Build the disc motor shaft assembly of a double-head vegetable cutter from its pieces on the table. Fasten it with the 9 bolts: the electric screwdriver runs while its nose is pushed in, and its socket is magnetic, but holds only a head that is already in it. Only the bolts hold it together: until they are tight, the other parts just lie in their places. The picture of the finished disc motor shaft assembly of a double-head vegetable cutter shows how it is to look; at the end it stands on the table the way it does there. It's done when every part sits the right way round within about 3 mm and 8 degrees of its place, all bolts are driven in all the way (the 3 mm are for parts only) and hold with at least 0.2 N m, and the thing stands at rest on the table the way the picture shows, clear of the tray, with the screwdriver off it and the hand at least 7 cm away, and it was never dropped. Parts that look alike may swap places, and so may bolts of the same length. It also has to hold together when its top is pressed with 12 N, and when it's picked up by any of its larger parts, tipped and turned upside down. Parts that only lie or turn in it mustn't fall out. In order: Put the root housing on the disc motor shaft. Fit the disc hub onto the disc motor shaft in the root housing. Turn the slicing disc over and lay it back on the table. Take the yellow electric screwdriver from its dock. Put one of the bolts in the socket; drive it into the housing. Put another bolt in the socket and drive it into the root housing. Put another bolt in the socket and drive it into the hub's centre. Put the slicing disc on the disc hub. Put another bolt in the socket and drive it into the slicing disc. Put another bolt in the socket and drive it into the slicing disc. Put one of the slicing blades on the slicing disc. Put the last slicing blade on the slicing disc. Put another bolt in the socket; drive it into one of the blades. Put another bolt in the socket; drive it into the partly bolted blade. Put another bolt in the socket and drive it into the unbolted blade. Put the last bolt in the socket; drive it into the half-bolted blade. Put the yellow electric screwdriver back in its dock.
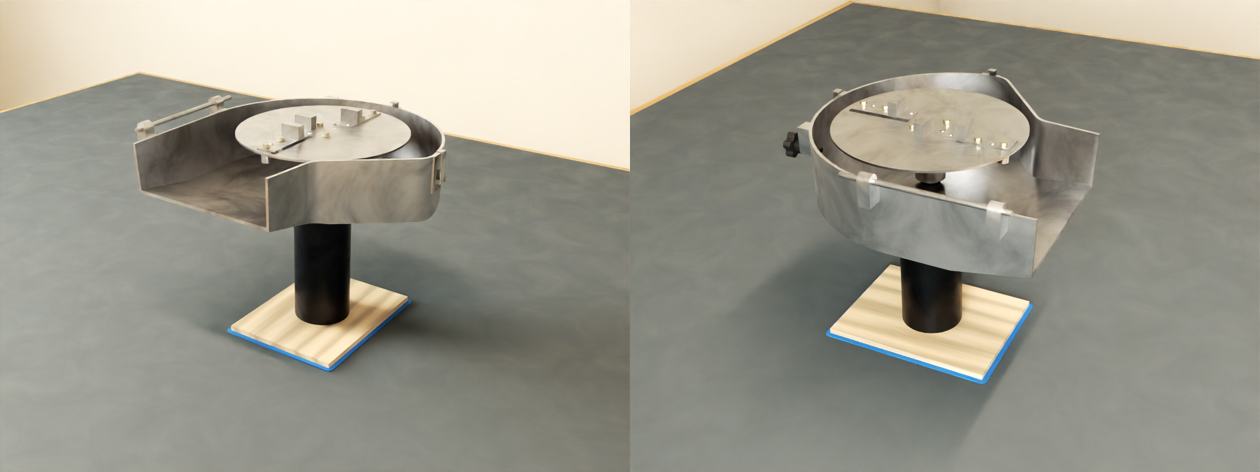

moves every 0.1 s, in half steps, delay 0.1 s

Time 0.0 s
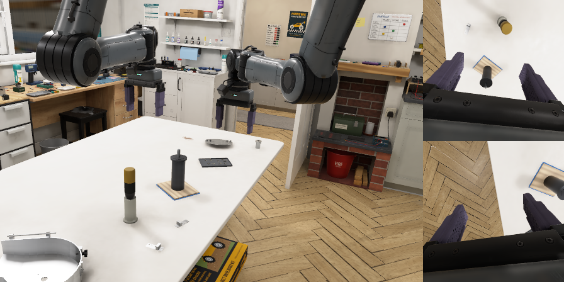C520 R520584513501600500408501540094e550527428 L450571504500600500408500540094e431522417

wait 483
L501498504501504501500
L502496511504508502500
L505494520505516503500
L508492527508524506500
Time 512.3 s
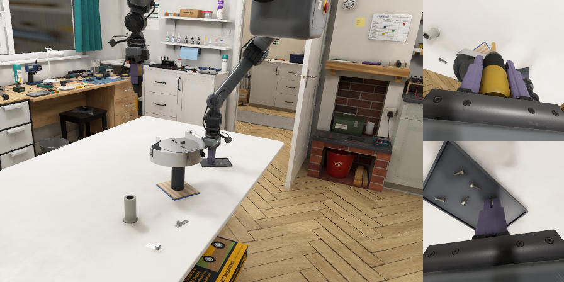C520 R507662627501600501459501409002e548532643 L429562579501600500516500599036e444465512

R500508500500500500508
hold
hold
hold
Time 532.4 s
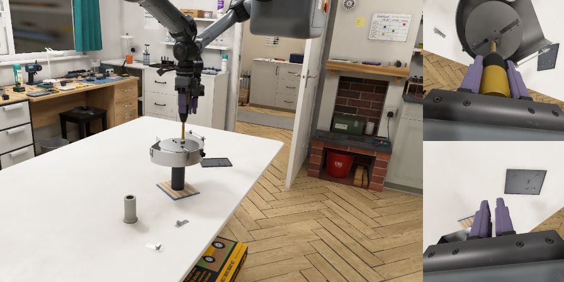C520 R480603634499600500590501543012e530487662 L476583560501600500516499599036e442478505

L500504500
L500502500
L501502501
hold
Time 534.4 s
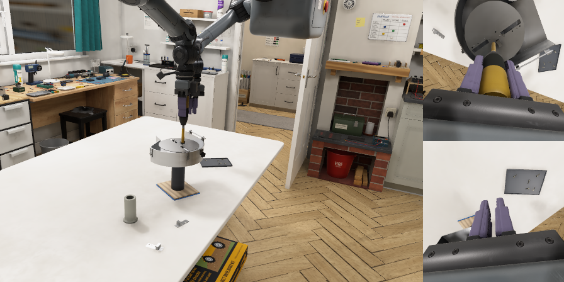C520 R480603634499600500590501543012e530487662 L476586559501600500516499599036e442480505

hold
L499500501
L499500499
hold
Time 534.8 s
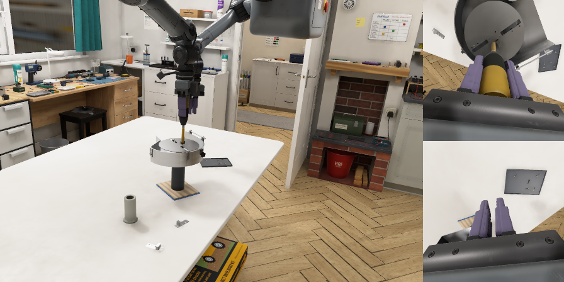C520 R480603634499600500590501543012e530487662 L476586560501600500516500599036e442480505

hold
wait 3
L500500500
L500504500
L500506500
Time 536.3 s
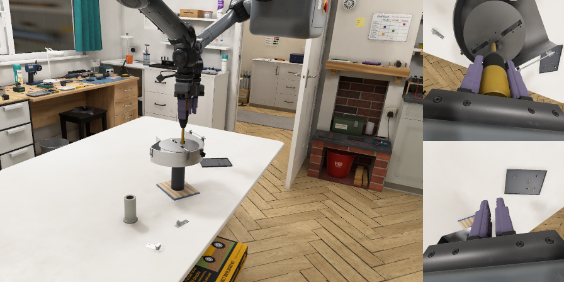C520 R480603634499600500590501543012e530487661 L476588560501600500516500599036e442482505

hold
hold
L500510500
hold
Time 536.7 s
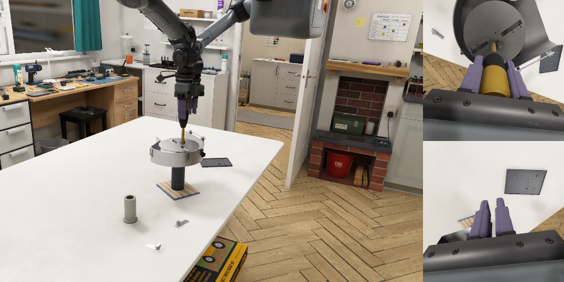C520 R480603634499600500590501543012e530487661 L476588560501600500516500599036e442482505

hold
hold
hold
hold
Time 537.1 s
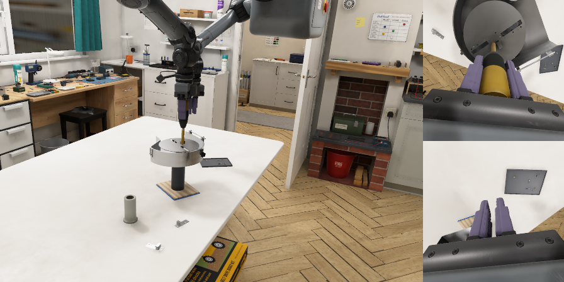C520 R480603634499600500590501543012e530487661 L476588560501600500516500599036e442482506

L501510499
hold
hold
hold
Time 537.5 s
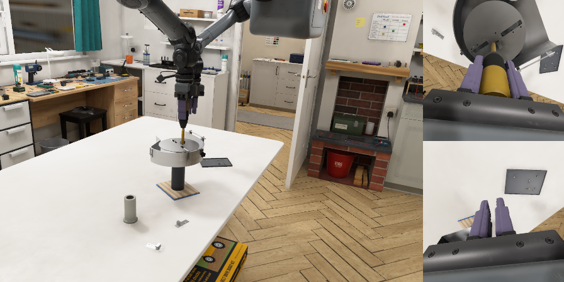C520 R480603634499600500590501543012e530487661 L476588560501600500516500599036e442482506

hold
hold
hold
hold
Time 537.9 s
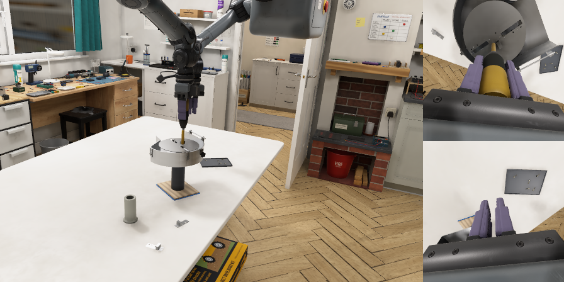C520 R480603634499600500590501543012e530487662 L476589560501600500516500599036e442482506

hold
L500510500
hold
hold
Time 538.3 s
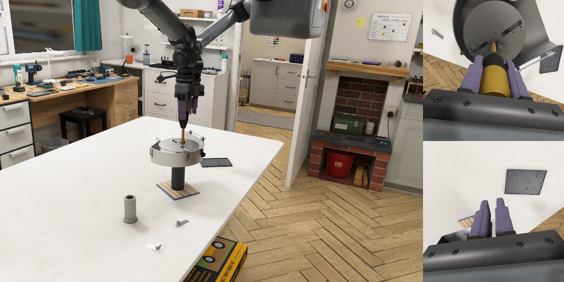C520 R480603634499600500590501543012e530487662 L476589560501600500516500599036e443482506

hold
hold
hold
hold
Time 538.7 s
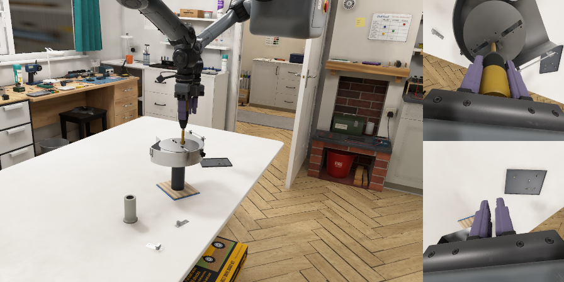C520 R480603634499600500590501543012e530487662 L476589560501600500516500599036e443483506

L501510499
hold
hold
hold
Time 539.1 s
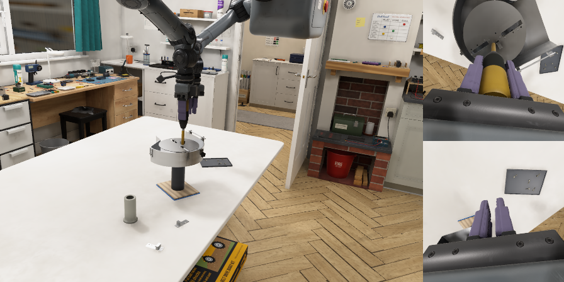C520 R480603634499600500590501543012e530487662 L476589560501600500516500599036e443483506

hold
hold
hold
hold
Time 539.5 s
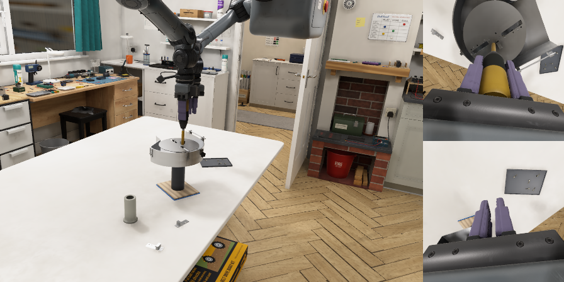C520 R480603634499600500590501543012e530487662 L476589560501600500516500599036e443483506

hold
hold
hold
hold
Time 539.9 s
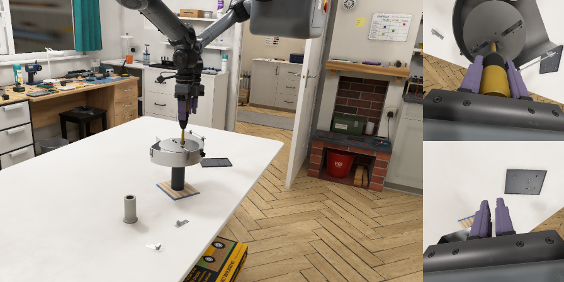C520 R480603634499600500590501543012e530487662 L476589560501600500516500599036e443483506

L500508500
hold
hold
hold
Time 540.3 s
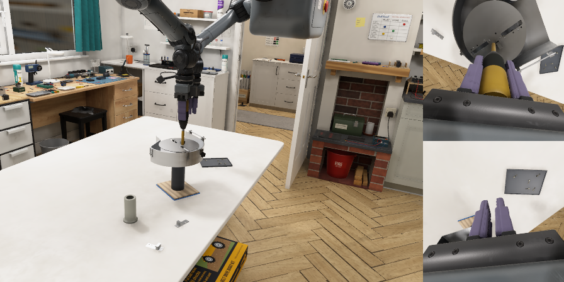C520 R480603634499600500590501543012e530487662 L476589560501600500516500599036e443483506

hold
hold
hold
hold
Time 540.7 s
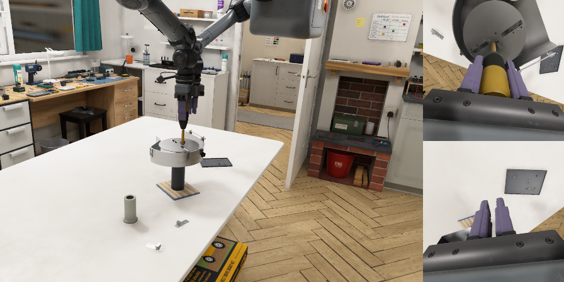C520 R480603634499600500590501543012e530487662 L476589560501600500516500599036e443483506

hold
hold
hold
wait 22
R506506497500506500500 L500500500
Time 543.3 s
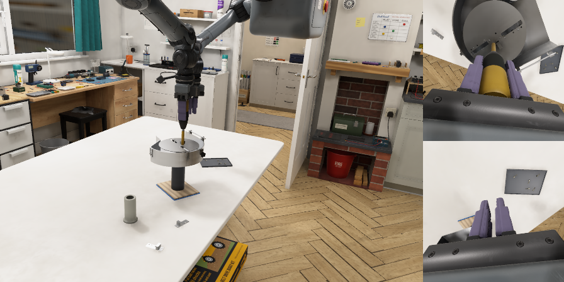C520 R480603634499600500590501543012e530487662 L476589560501600500516500599036e443483506

R511516498500514500497 L500492500
R521528497500528500506e506516500 L500478500
R529540496500540500500 L500462500
R539554492500554500500 L490448504
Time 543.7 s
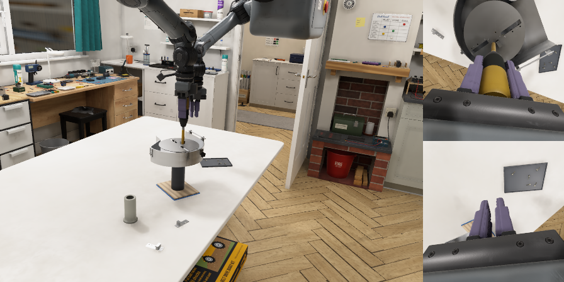C520 R484608633499600500596501527012e531489662 L476586560501600501516499599036e442482505

R547566490500564500514 L477446507
R551572492500568500500 L462450515
R551572492500570500500 L446458521
R551572492500570500500e533550492 L432466529
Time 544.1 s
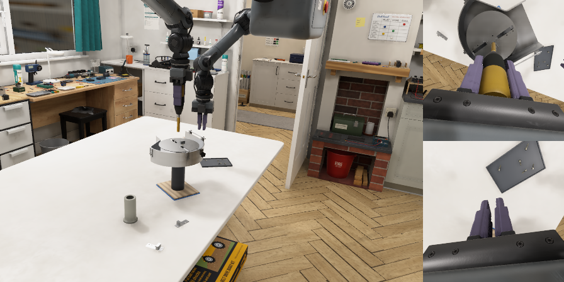C520 R495623631500600500598500478018e537500661 L470575562501600500516500599036e441474503

R553572493500570500487 L420472534
R553570493501568501500 L414474536
R551570492501566501500 L414474536
R544568493499560501500 L416474535
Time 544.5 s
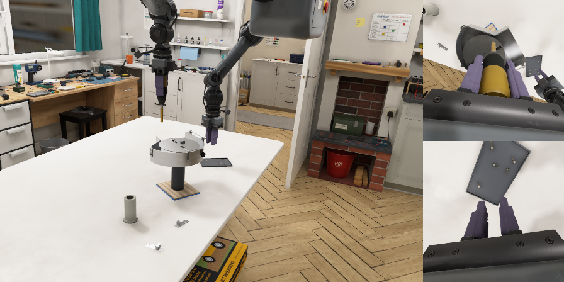C520 R507639629500600501573501431023e545512659 L452569569501600500516500599036e441469503

R534564493499548501500e520540480 L416474535e511480528
R524552497500534500500 L426476531
R514540498500520500500 L438480526
R509528498500510500500 L454484520
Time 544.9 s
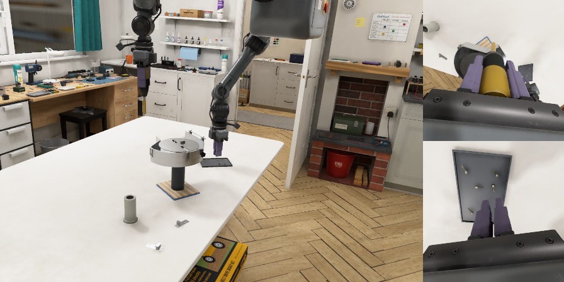C520 R514652627500600501546500411010e550521654 L435564577501600500516500599036e443466509

R503518497 L471490513
L484494506
R500502500
hold
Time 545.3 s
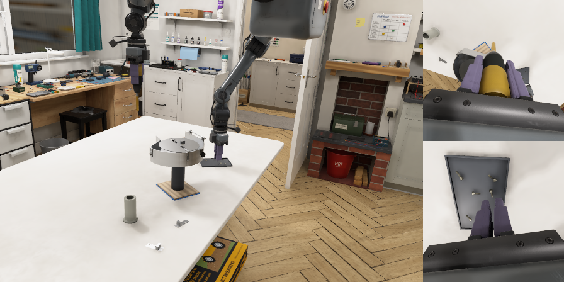C520 R515655627500600500543500410010e550524652 L429562579501600500516500599036e444465513

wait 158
R500502500
R500508500
R500516500
R499522501500502500500
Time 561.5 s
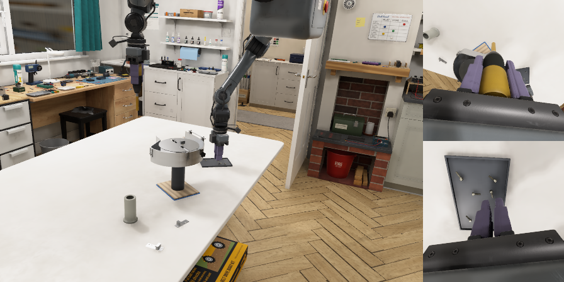C520 R515656627500600501544500410010e550525652 L429562579501600500516500599036e444465513

R499524501
R499520501
R500514500
R500508500
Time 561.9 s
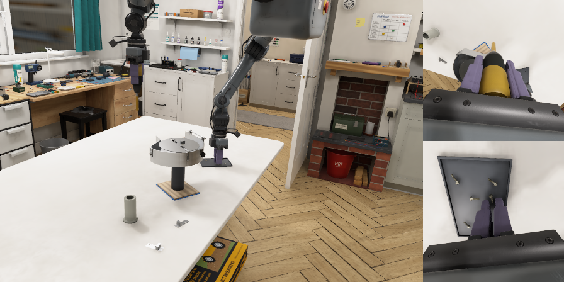C520 R515661627500600500543500410010e549528648 L429562579501600500516500599036e444465513

R500506500
R500504500
R500502500
hold
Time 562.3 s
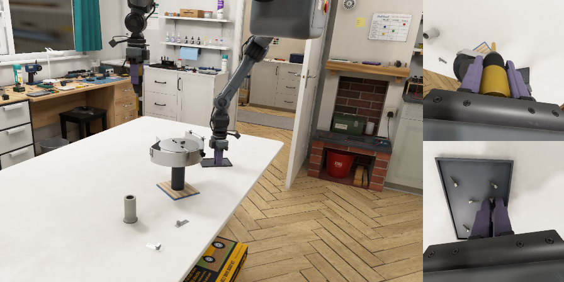C520 R515663627500600501543500410010e549529647 L429562579501600500516500599036e444465513

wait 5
R499500499
R499498499
hold
hold
hold
hold
R499500501500500500497
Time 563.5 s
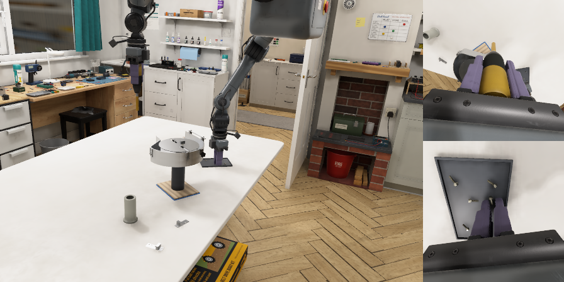C520 R515662627500600501543500410010e549529647 L429562579501600500516500599036e444465513

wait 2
R500500500500500500508
R500500500500500500497
hold
R500500500500500500497
